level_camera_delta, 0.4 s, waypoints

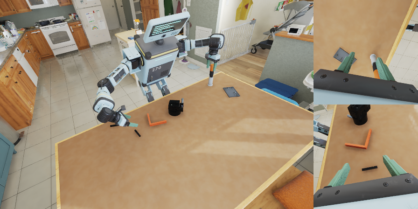R -243 717 728, 58 71 40, 58 0 -82, 92. L 389 608 1170, 0 100 0, -49 0 87, 60. Base. Camera 1617, -7 63 77, 99 11 0

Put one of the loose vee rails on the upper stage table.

R502598503500501500500 L500500500 B500500500
